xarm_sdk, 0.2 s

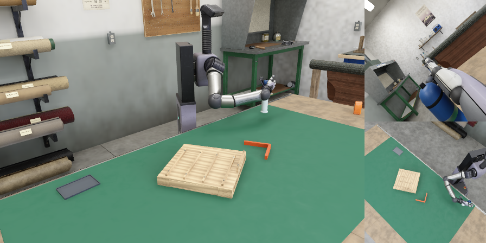R 384 -214 196, -9 99 9, 100 9 3, 0, tips 54 80 67, 19 68 88, 4 71 94, -11 66 89. Base. Camera -382 -1937 654, 11 92 -37, 99 -14 -4
arm.set_servo_cartesian([383.7, -214.2, 196.1, 18.9, -84.8, -103.6])
arm.set_gripper_position(0)
arm.move_thumb(54.2, 80.2, 67.1)
arm.move_index(19.2, 67.7, 88.2)
arm.move_middle(4.3, 71.0, 93.7)
arm.move_ring(-10.9, 65.7, 88.9)
base.move(0.0, 0.0, 0.0)

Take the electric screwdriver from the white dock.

arm.set_servo_cartesian([369.6, -211.0, 190.7, 19.2, -84.9, -103.8])
arm.move_thumb(54.6, 80.5, 67.7)
arm.move_index(19.0, 67.7, 88.5)
arm.move_middle(4.1, 71.4, 93.6)
arm.move_ring(-10.9, 65.4, 88.7)
